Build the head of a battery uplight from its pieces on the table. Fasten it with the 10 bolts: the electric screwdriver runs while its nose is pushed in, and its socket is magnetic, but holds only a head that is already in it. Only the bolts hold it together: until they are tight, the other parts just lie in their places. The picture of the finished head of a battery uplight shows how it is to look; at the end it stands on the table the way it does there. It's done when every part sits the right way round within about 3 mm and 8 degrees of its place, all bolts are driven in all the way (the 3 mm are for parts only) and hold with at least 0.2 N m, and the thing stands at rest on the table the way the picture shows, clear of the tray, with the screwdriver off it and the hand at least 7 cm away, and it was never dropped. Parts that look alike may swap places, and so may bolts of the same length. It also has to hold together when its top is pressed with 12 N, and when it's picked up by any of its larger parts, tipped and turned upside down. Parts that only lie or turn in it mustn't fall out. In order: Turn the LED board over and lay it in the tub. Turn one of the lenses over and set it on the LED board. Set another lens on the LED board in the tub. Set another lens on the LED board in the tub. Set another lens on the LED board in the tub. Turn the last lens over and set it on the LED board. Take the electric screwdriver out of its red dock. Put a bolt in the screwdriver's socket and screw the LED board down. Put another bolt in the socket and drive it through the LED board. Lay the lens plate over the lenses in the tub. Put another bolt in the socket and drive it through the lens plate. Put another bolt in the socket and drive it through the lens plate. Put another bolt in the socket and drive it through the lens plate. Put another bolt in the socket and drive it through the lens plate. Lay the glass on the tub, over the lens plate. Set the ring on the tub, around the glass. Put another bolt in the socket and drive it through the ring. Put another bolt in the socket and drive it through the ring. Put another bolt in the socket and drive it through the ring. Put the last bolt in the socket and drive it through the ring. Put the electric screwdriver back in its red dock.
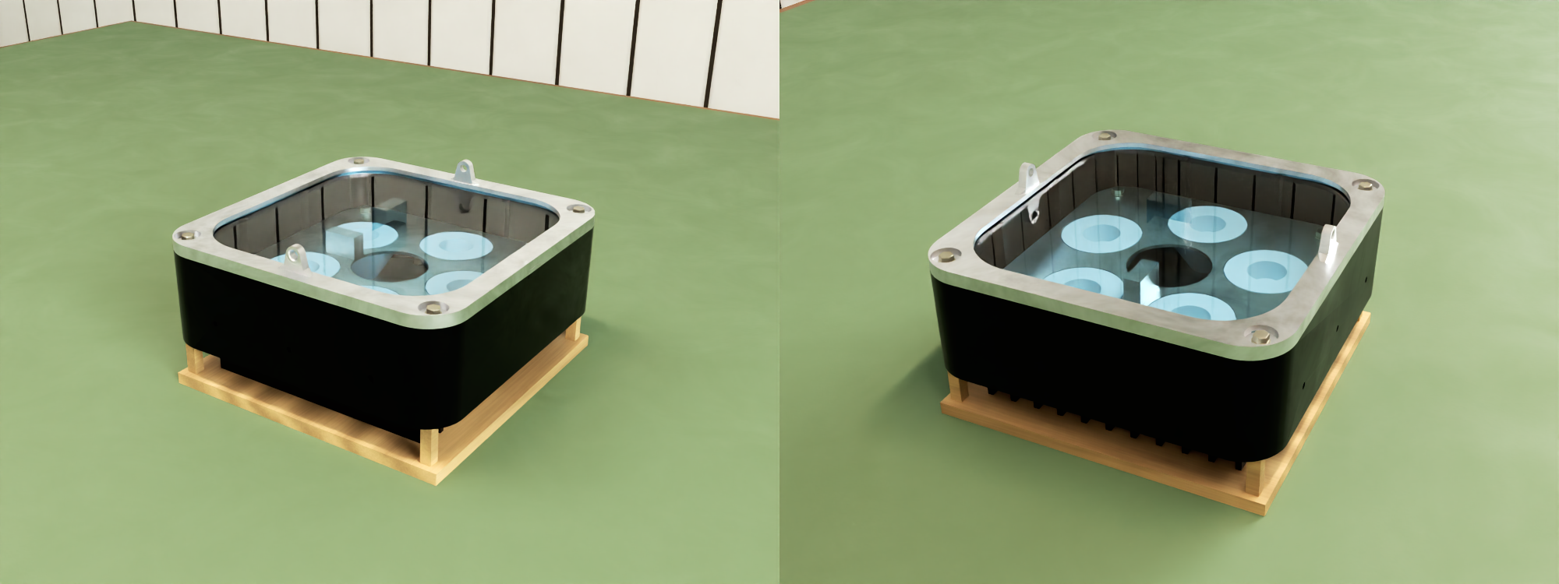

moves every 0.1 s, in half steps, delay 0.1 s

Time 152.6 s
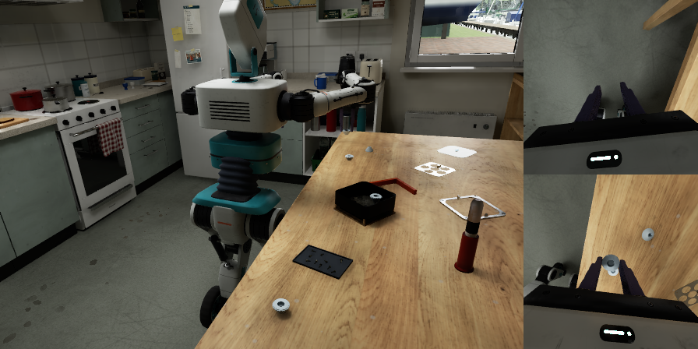C522 R607629683499600500596501471041e603568609 L522634730501600499598499481045e454573699

R519500474499506502500 L528500490502506501500 B501500459
R517500473499506502500 L526500489503506499500 B500500453
R515500472500504500500 L526500489501506498500 B500500448
R514500474500504500500 L525498488500504500500 B500500443
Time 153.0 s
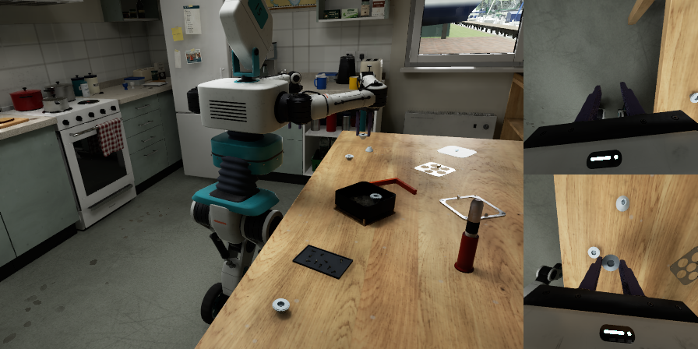C522 R622629657499600500589501454041e606568584 L547634719501600499593499463045e475572697

R512500474500506500500 L523498487500504500500 B500500438
R509500475 L521500486500504500500 B500500433
R506500476500504500500 L518500487501504498500 B500500429
R505500478499504502500 L516500488503504499500 B500500426
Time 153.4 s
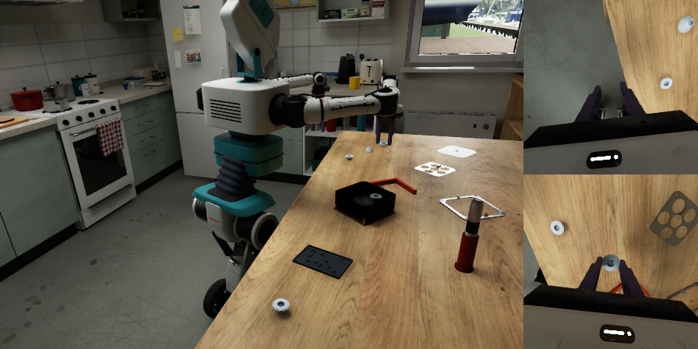C522 R634629620499600501575501434041e603569553 L576634698500600499582499442045e501572690

R503500481499504502500 L513500489500504500500 B500500423
R501500485 L510500490500504500500 B500500421
R500500487498502499500 L508498489 B500500419
R499498488 L505498491 B500500418
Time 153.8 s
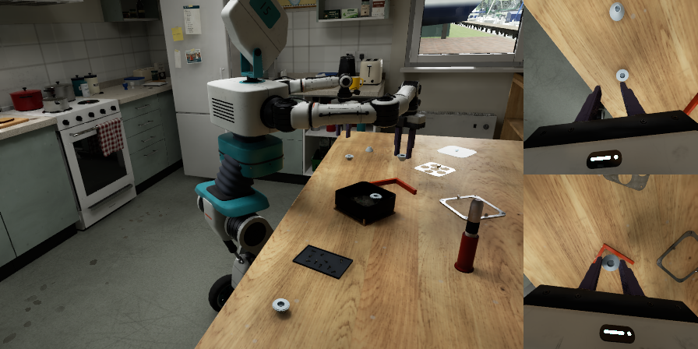C522 R637629577499600501555501417041e590569520 L602634668500600499563500423045e527572677

R500498491500502500500 L504500493 B500500417
R499500493 L503500495501502498500 B500500417
L502500496 B500500417
B500500418
